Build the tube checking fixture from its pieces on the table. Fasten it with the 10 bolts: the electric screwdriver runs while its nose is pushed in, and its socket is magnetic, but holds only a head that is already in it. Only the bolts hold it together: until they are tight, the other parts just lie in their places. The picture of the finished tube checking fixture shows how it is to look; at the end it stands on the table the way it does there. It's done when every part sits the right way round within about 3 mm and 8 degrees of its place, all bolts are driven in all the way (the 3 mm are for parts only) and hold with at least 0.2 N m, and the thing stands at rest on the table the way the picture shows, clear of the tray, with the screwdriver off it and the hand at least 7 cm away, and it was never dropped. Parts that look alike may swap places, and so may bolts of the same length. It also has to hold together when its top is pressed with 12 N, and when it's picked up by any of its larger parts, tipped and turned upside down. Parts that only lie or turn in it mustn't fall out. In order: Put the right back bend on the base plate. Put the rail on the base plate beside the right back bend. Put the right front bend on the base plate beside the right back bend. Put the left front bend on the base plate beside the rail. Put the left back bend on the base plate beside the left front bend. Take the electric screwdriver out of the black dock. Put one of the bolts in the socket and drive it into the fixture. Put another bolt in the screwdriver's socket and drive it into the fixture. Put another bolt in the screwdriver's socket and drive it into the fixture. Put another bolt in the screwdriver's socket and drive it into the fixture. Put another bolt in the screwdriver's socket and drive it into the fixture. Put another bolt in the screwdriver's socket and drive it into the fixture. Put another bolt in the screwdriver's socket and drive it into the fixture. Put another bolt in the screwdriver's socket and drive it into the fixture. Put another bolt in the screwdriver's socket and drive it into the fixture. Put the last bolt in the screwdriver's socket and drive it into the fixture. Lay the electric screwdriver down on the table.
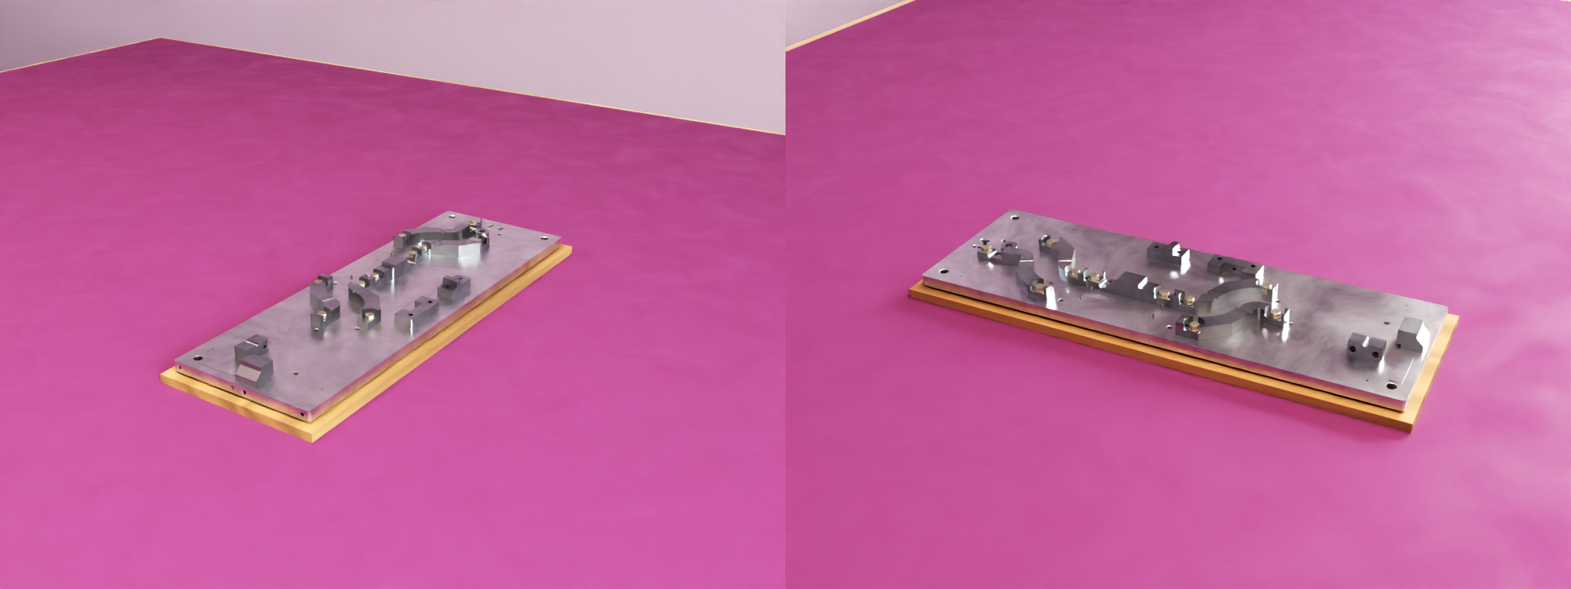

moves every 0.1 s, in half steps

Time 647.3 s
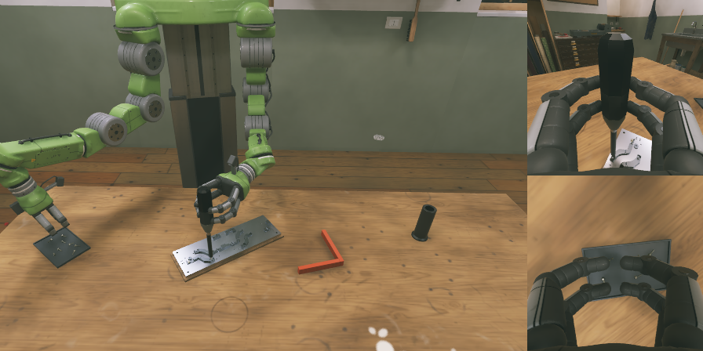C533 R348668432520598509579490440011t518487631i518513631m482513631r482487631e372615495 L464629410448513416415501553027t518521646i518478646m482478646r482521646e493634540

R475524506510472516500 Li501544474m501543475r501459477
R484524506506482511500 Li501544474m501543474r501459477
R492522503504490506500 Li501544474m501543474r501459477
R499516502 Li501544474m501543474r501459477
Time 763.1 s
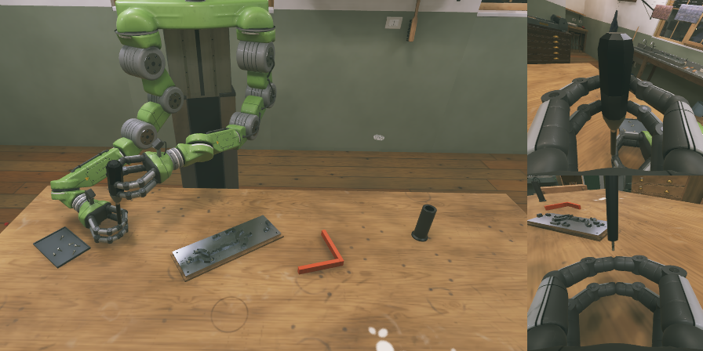C533 R394669428582525449448499415000t518494630i518504630m482506631r482494631e386633524 L406619424426507433434476571027t518521646i518478646m482478646r482521646e482631537

Li501544474m501543475r501458476
Li501544474m501543475r501458476
Li501544474m501543475r501458476
Li501544474m501543475r501458476
Li501544474m501543475r501458476
Li501544474m501543475r501458476
Li501544474m501543475r501458476
Li501544474m501543475r501458476
Li501544474m501543475r501458476
Li501544474m501543475r501458476
Li501544474m501543475r501458476
Li501544474m501543475r501458476
Li501544474m501543475r501458476
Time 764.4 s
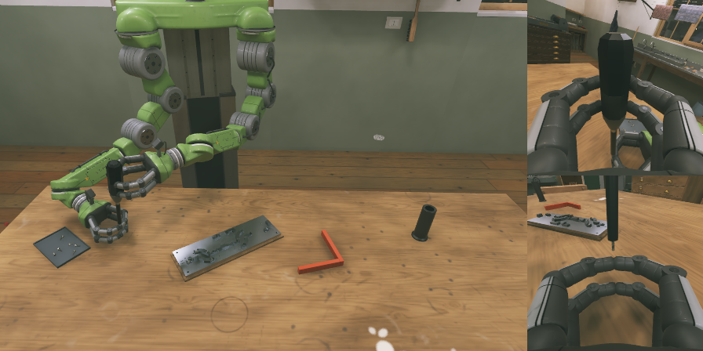C533 R394669428582525449448499415000t518494630i518504630m482506631r482494631e386633524 L406619424426507433434476571027t518521646i518478646m482478646r482521646e482631537

Li501544474m501543475r501458476
Li501544474m501543475r501458476
Li501544474m501543475r501458476
Li501544474m501543475r501458476
Li501544474m501543475r501458476
Li501544474m501543475r501458476
Li501544474m501543475r501458476
Li501544474m501543475r501458476
Li501544474m501543475r501458476
Li501544474m501543475r501458476
Li501544474m501543475r501458476
Li501544474m501543475r501458476
Li501544474m501543475r501458476
Li501544474m501543475r501458476
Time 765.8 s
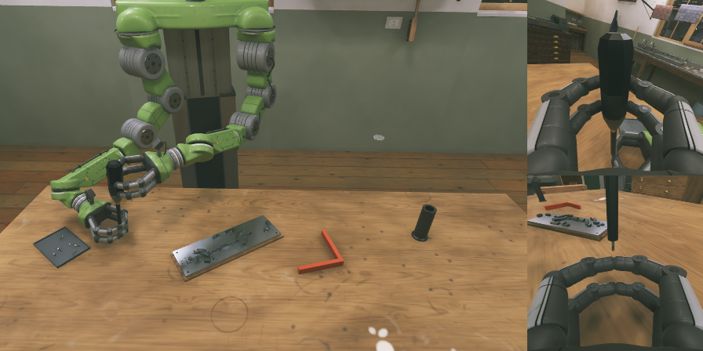C533 R394669428582525449448499415000t518494630i518504630m482506631r482494631e386633524 L406619424426507433434476571027t518521646i518478646m482478646r482521646e482631537

Li501544474m501543475r501458476
Li501544474m501543475r501458476
Li501544474m501543475r501458476
Li501544474m501543475r501458476
Li501544474m501543475r501458476
Li501544474m501543475r501458476
Li501544474m501543475r501458476
Li501544474m501543475r501458476
Li501544474m501543475r501458476
Li501544474m501543475r501458476
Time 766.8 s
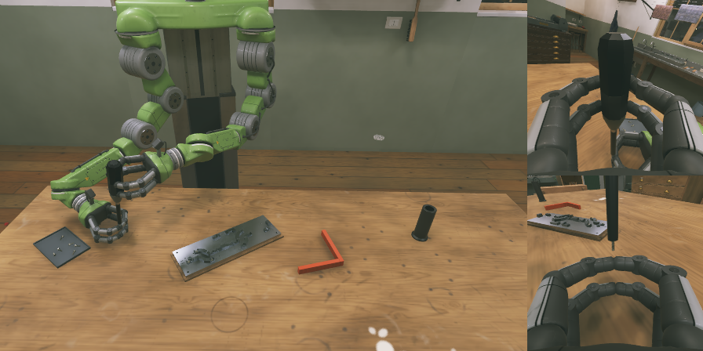C533 R394669428582525449448499415000t518494630i518504630m482506631r482494631e386633524 L406619424426507433434476571027t518521646i518478646m482478646r482521646e482631537

Li501544474m501543475r501458476
Li501544474m501543475r501458476
Li501544474m501543475r501458476
Li501544474m501543475r501458476
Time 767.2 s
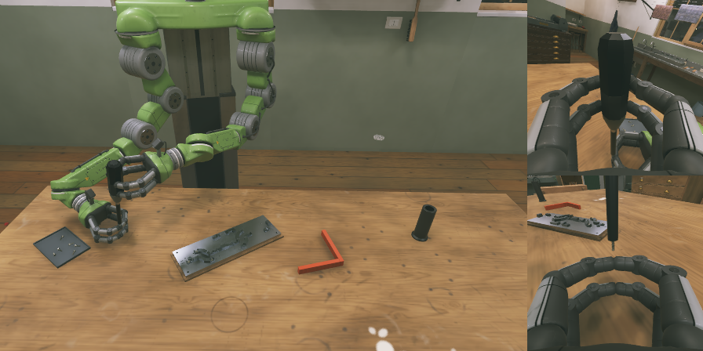C533 R394669428582525449448499415000t518494630i518504630m482506631r482494631e386633524 L406619424426507433434476571027t518521646i518478646m482478646r482521646e482631537

Li501544474m501543475r501458476
Li501544474m501543474r501458476
Li501544474m501543474r501458476
Li501544474m501543475r501458476
Li501544474m501543475r501458476
Li501544474m501543475r501458476
Li501544474m501543475r501458476
Li501544474m501543475r501458476
Li501544474m501543475r501458476
Li501544474m501543475r501458476
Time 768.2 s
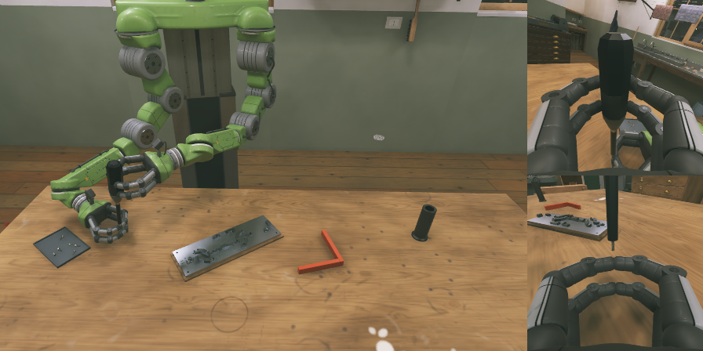C533 R394669428582525449448499415000t518494630i518504630m482506631r482494631e386633524 L406619424426507433434476571027t518521646i518478646m482478646r482521646e482631537

Li501544474m501543475r501458476
Li501544474m501543475r501458476
Li501544474m501543475r501458476
Li501544474m501543475r501458476
Li501544474m501543475r501458476
Li501544474m501543475r501458476
Li501544474m501543475r501458476
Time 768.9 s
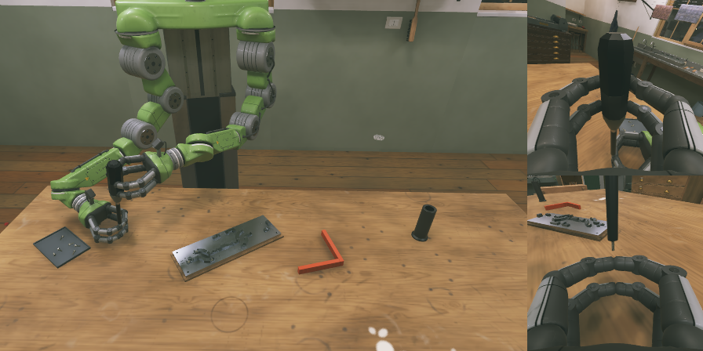C533 R394669428582525449448499415000t518494630i518504630m482506631r482494631e386633524 L406619424426507433434476571027t518521646i518478646m482478646r482521646e482631537

Li501544474m501543474r501458476
Li501544474m501543474r501458476
Li501544474m501543475r501458476
Li501544474m501543475r501458476
Li501544474m501543475r501458476
Li501544474m501543474r501458476
Li501544474m501543474r501458476
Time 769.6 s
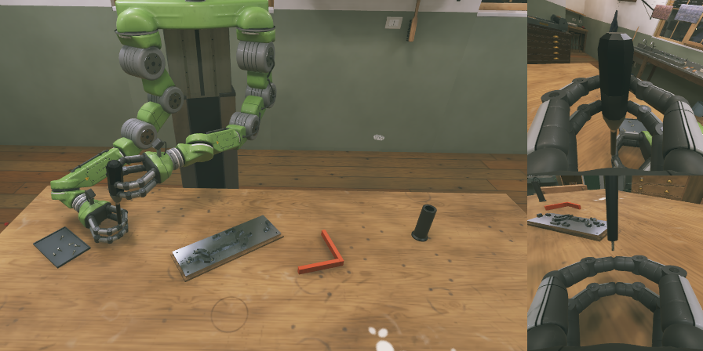C533 R394669428582525449448499415000t518494630i518504630m482506631r482494631e386633524 L406619424426507433434476571027t518521646i518478646m482478646r482521646e482631537

Li501544474m501543475r501458476
Li501544474m501543475r501458476
Li501544474m501543475r501458476
Li501544474m501543474r501458476
Li501544474m501543474r501458476
Li501544474m501543474r501458476
R501496503 Li501544474m501543475r501458476
R501490503 L505494502i501544474m501543475r501458476
R501484503499500502500m500495498r500505498 L515492500498498499500i501544474m501543474r501458476
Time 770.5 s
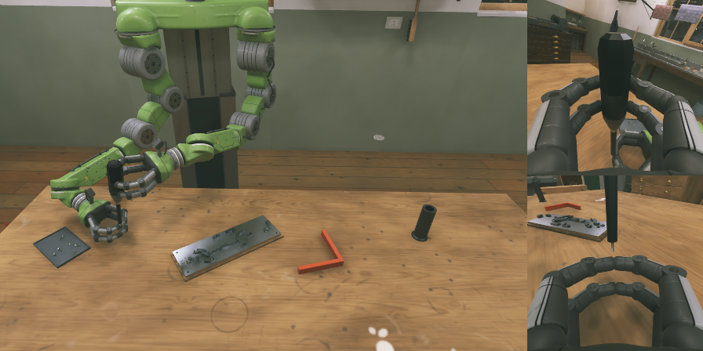C533 R394668428582525449448499415000t518494630i518504630m482506631r482494631e386633524 L406619424426507433434477571027t518521646i518478646m482478646r482521646e482630537

R498480504494498508500r500505497 L531492499497496497500i501544474m501543474r501458476
R493476506488494517500 L550496496498494495500i501544474m501543474r501458476
R485476504481490527500m500495497 L570500492497492492500i501544474m501543475r501458476
R480480504474486537500 L586502489496490489500i501544474m501543475r501458476
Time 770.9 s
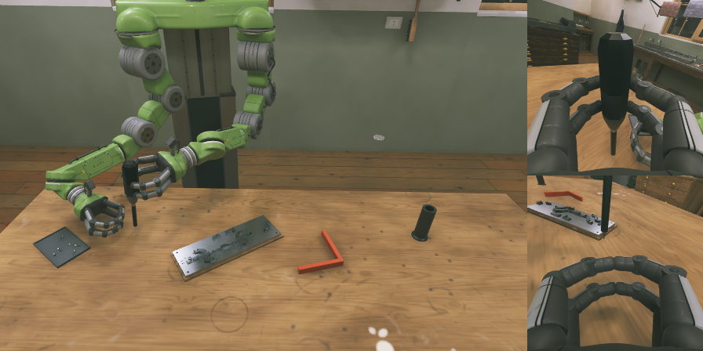C533 R392664428581532450454482413000t518494630i518504630m482506631r482494631e386632524 L419619422430510429429481568027t518521646i518478646m482478646r482521646e485631539

R476490504468480545500 L597506489494488489500i501544474m501543475r501458476
R472496505466476550500 L602510489492486488500i501544474m501543474r501458476
R469498506464472554500t500500499i500499499m500497498r500503498 L604512488492486488500i501544474m501543474r501458476
R469498506467470553500t500498500i500503500m500501499r500499499 L602512487494486489500i501544474m501543474r501458476
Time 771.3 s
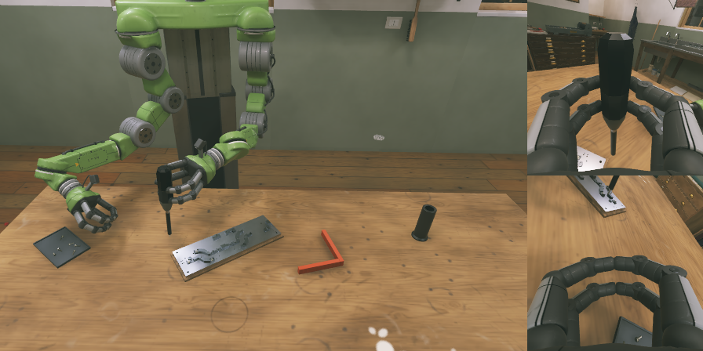C533 R386663429574549454484446417000t518494630i518504630m482506631r482494631e385631523 L441621420438512423422491561027t518521646i518478646m482478646r482521646e489632543

R470498504468468551500t500496501i500505501m500503500r500496500 L600512488494486489500i501544474m501543475r501458476
R472498505468464551500i500505501 L593512490494486489500i501544474m501543475r501458476
R472498505470462552500t500497500i500504501m500503500r500497500 L577516491493488490500i501544474m501543475r501458476
R473500505473460549500i500503500r500498500 L557520495496492494500i501544474m501543474r501458476
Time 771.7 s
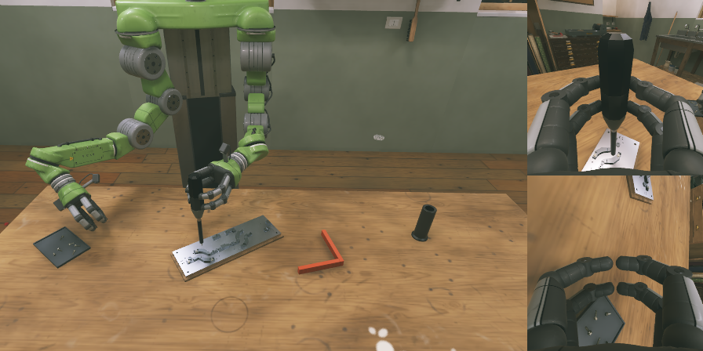C533 R380663430564565459529430434003t518490631i518509631m482509631r482491631e383632521 L459625418446514417416500555027t518521646i518478646m482478646r482521646e492634546

R472500505476456548500 L538520498497494497500i501544474m501543474r501458476
R471500506476454548500 L521518498i501544474m501543475r501458476
R471500506478454547500 L509514500i501544474m501543475r501458476
R472498505481452546500t500499500i500501500m500501500r500499499 L505508502i501544474m501543475r501458476
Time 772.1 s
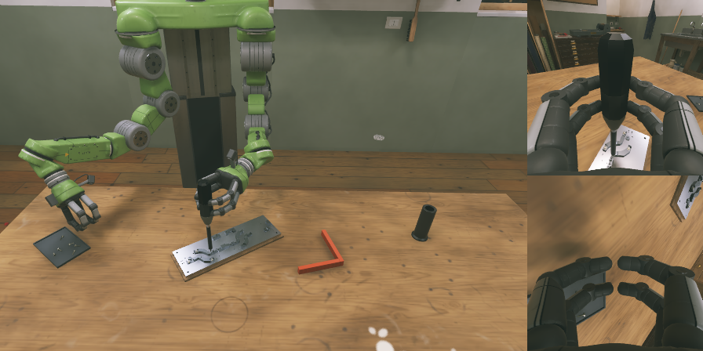C533 R374664431551579466571439464005t518490630i518511631m482510631r482490631e382632517 L463629417448513416415501553027t518521646i518478646m482478646r482521646e493636546

R472498505482450545500 Li501544474m501543474r501458476
R472500505485446544500m500501500r500499500 Li501544474m501543474r501458476
R472502505488446541500r500499500 Li501544474m501543475r501458476
R472502503489444539500 Li501544474m501543475r501458476
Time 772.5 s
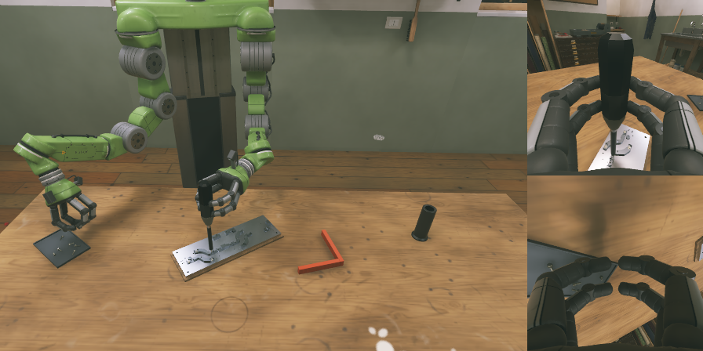C533 R367666432537589474593463504007t518489630i518512631m482511631r482489630e381632513 L463630417448514416415501553027t518521646i518478646m482478646r482521646e493636546

R472500505492442538500 Li501544474m501543475r501458476
R472500505493442539500t500499500i500501500m500501500r500499500 Li501544474m501543474r501458476
R472500505496440538500 Li501544474m501543474r501458476
R473500507499440535500r500499500 Li501544474m501543474r501458476
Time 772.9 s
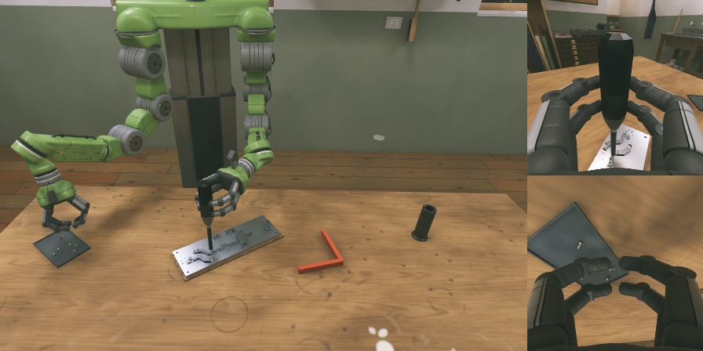C533 R360667434520596483587490548008t518488630i518512631m482512631r482488630e380632509 L463630417448514416415501553027t518521646i518478646m482478646r482521646e493636546

R471500506502440534500t500499500i500501500m500501500r500499500 Li501544474m501543475r501458476
R472500505503438532500m500501500e501494483 Li501544474m501543475r501458476
R472500505506436529500e503484484 Li501544474m501543474r501458476
R472502505509438528500 L501498503498500499500i501544474m501543474r501458476
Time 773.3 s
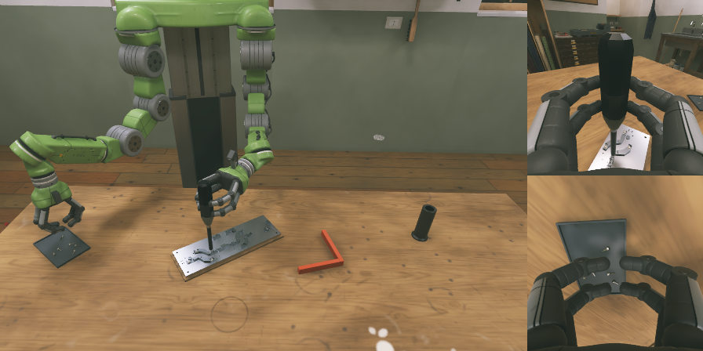C533 R353668436504600492556505582010t518487630i518513631m482513631r482487631e380631505 L463630417448514416415501553027t518521646i518478646m482478646r482521646e493635547

R473504505512438527500e503498484 Li501544474m501543474r501458476
R475504506513442524500 L501496503500500500500i501544474m501543474r501458476e499506497
R480510504513452519500e505504489 Li501544474m501543475r501458476
R485518504510464516500 Li501544474m501543475r501458476
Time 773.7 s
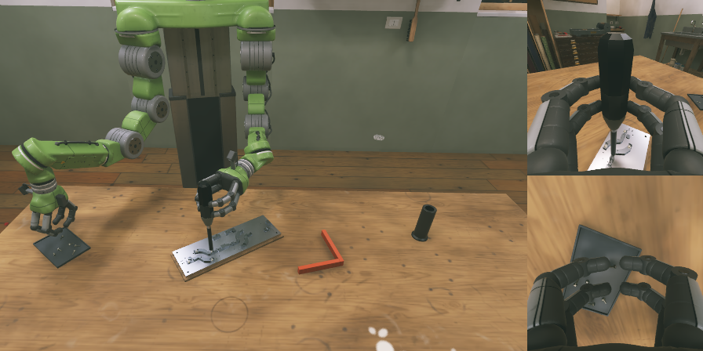C533 R346671437489599500520502598010t518487630i518513631m482513631r482487631e380632503 L463630417448514416415501553027t518521646i518478646m482478646r482521646e493636547

R490518502507476510500 L501494503i501544474m501543474r501458476
R496520505504486506500 Li501544474m501543474r501458476
R498516504 Li501544474m501543474r501458476
R500512504 Li501544474m501543474r501458476
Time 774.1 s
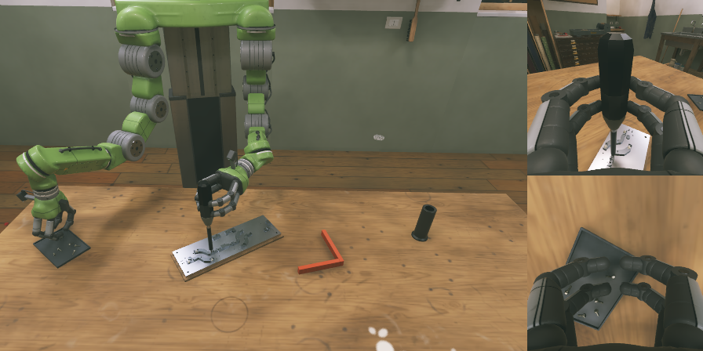C533 R345675437486599501510500599010t518487630i518513631m482513631r482487631e381634503 L463630417448514416415501553027t518521646i518478646m482478646r482521646e493635547

R501504503 Li501544474m501543474r501458476
Li501544474m501543474r501458476
Li501544474m501543474r501458476
Li501544474m501543474r501458476
Li501544474m501543474r501458476
Li501544474m501543474r501458476
Li501544474m501543474r501458476
Li501544474m501543474r501458476
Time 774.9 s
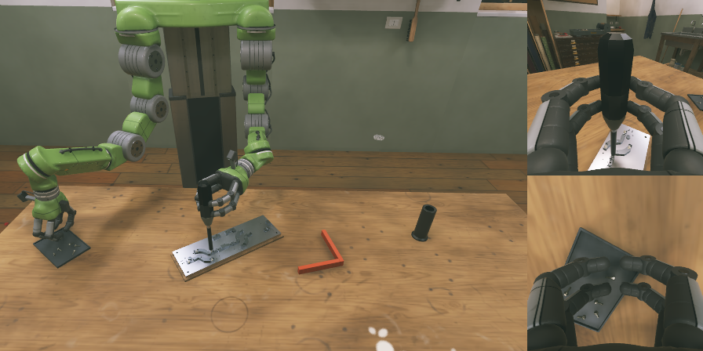C533 R345675437485599501511501599010t518487630i518513631m482513631r482487631e381635503 L463630417448514416415501553027t518521646i518478646m482478646r482521646e493635547

Li501544474m501543474r501458476
Li501544474m501543474r501458476
Li501544474m501543474r501458476
Li501544474m501543474r501458476
Li501544474m501543474r501458476
Li501544474m501543474r501458476
Li501544474m501543474r501458476
Li501544474m501543474r501458476
Li501544474m501543474r501458476
Li501544474m501543474r501458476
Li501544474m501543474r501458476
Li501544474m501543474r501458476
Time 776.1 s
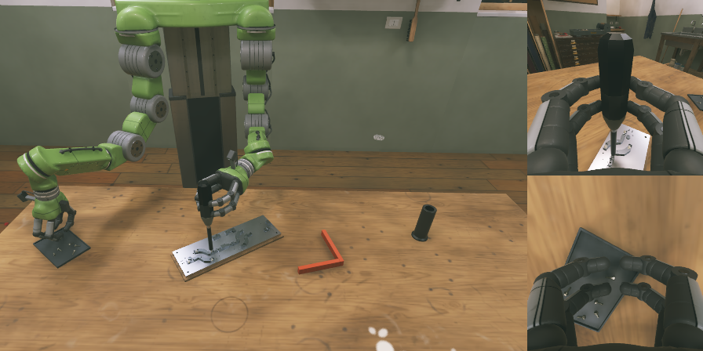C533 R345675437485599501511501599010t518487630i518513631m482513631r482487631e381635503 L463630417448514416415501553027t518521646i518478646m482478646r482521646e493635547

Li501544474m501543474r501458476
Li501544474m501543474r501458476
Li501544474m501543474r501458476
Li501544474m501543474r501458476
Li501544474m501543474r501458476
Li501544474m501543474r501458476
Li501544474m501543474r501458476
Li501544474m501543474r501458476
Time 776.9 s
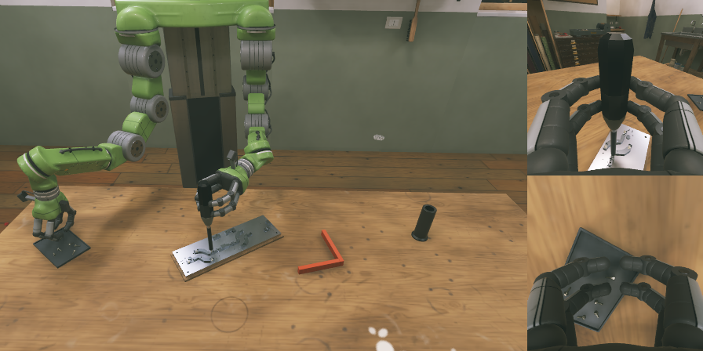C533 R345675437485599501511501599010t518487630i518513631m482513631r482487631e381635503 L463630417448514416415501553027t518521646i518478646m482478646r482521646e493635547

Li501544474m501543474r501458476
Li501544474m501543474r501458476
Li501544474m501543474r501458476
Li501544474m501543474r501458476
Li501544474m501543474r501458476
Li501544474m501543474r501458476
Li501544474m501543474r501458476
Li501544474m501543474r501458476
Li501544474m501543474r501458476
Li501544474m501543474r501458476
Li501544474m501543474r501458476
Li501544474m501543474r501458476
Li501544474m501543474r501458476
Li501544474m501543474r501458476
Li501544474m501543474r501458476
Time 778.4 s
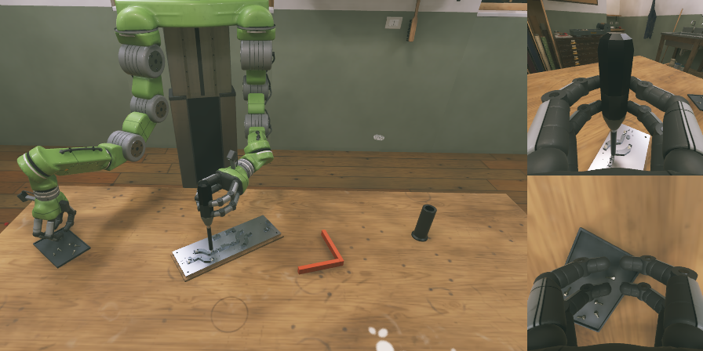C533 R345675437485599501511501599010t518487630i518513631m482513631r482487631e381635503 L463630417448514416415501553027t518521646i518478646m482478646r482521646e493635547

Li501544474m501543474r501458476
Li501544474m501543474r501458476
Li501544474m501543474r501458476
Li501544474m501543474r501458476
Li501544474m501543474r501458476
Li501544474m501543474r501458476
Li501544474m501543474r501458476
Li501544474m501543474r501458476
Li501544474m501543474r501458476
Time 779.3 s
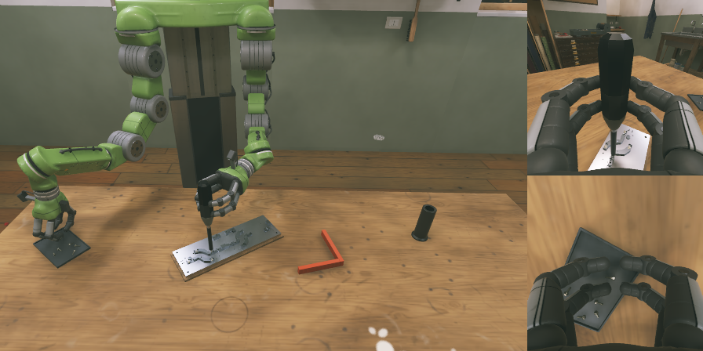C533 R345675437485599501511501599010t518487630i518513631m482513631r482487631e381635503 L463630417448514416415501553027t518521646i518478646m482478646r482521646e493635547

R501498503498506499500 Li501544474m501543474r501458476
R503498503499512497500 Li501544474m501543474r501458476
R503498503499524497500 Li501544474m501543474r502458476
R503498503499536497500 Li501544474m501543474r502458476
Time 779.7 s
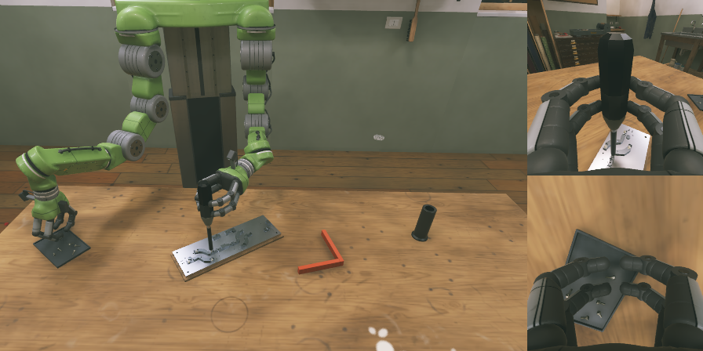C533 R345676438487599502520501598010t518487630i518513631m482513631r482487631e381634503 L463630417448514416415501553027t518521646i518478646m482478646r482521646e493635547

R505498502497546497500 Li501544474m501543474r502458476
R507500503497556497500 Li501544474m501543474r502458476
R506498505499562497500 Li501544474m501543474r502458476
R505496504499562497500 Li501544474m501543474r502458476
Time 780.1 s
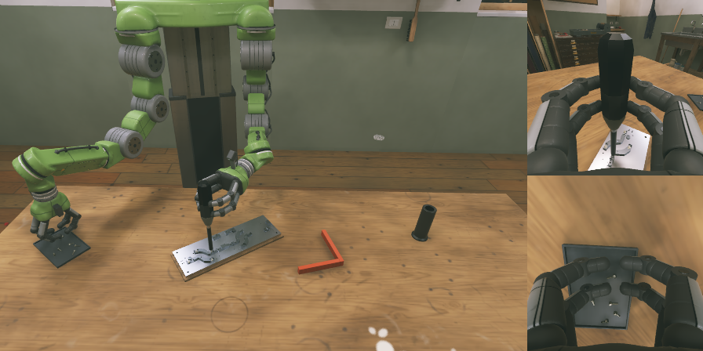C533 R347676438491599505557501582010t518487630i518513631m482513631r482487631e380631502 L463630417448514416415501553027t518521646i518478646m482478646r482521646e493635547

R505498504499562497500 Li501544474m501543474r502458476
R504498506501564498500 Li501544474m501543474r502458476
R504498506502564501500 Li501544474m501543474r502458476
R505498504502564501500 Li501544474m501543474r502458476
